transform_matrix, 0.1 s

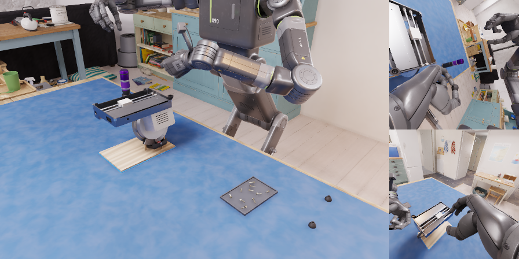R 457 -170 398, -4 55 -84, 91 36 19, 36, tips 14 21 124, 24 72 125, 6 72 126, -10 40 66, -21 39 60. L 330 -4 301, -67 -74 -8, -65 54 53, 6, tips 18 -33 106, 18 -62 107, 6 -45 64, -10 -42 57, -22 -42 51. Base. Camera 1058 834 621, -62 -62 -49, -71 70 0
right matrix: -0.405 0.913 -0.043 0.457 0.755 0.361 0.547 -0.170 0.515 0.189 -0.836 0.398; gripper: 0.036; thumb: 0.014 0.021 0.124; index: 0.024 0.072 0.125; middle: 0.006 0.072 0.126; ring: -0.010 0.040 0.066; little: -0.021 0.039 0.060
left matrix: 0.346 -0.654 -0.673 0.330 -0.408 0.541 -0.736 -0.004 0.845 0.528 -0.080 0.301; gripper: 0.006; thumb: 0.018 -0.033 0.106; index: 0.018 -0.062 0.107; middle: 0.006 -0.045 0.064; ring: -0.010 -0.042 0.057; little: -0.022 -0.042 0.051
base: 0.000 0.000 0.000

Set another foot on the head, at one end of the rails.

right matrix: -0.379 0.925 -0.038 0.466 0.711 0.317 0.628 -0.149 0.593 0.211 -0.777 0.410; thumb: 0.015 0.022 0.124
left matrix: 0.592 -0.586 -0.553 0.369 -0.251 0.518 -0.818 -0.004 0.766 0.623 0.160 0.343; gripper: 0.000; thumb: 0.018 -0.036 0.105; index: 0.019 -0.058 0.106; middle: 0.006 -0.044 0.064; little: -0.021 -0.041 0.052
